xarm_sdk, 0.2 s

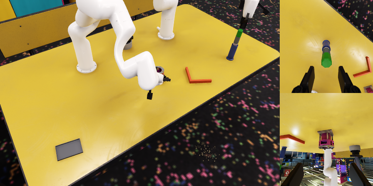R 502 -131 907, -54 59 -60, -74 -67 0, 89. L 524 506 1026, 1 0 -100, 58 -81 1, 50. Camera 1148 -681 1674, -56 40 -73, 57 82 1
right.set_servo_cartesian([501.9, -130.7, 907.1, 179.7, 52.8, -48.2])
right.set_gripper_position(847)
left.set_servo_cartesian([524.3, 506.1, 1025.9, 179.6, -0.1, 35.8])
left.set_gripper_position(478)

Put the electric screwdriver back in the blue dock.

finish()
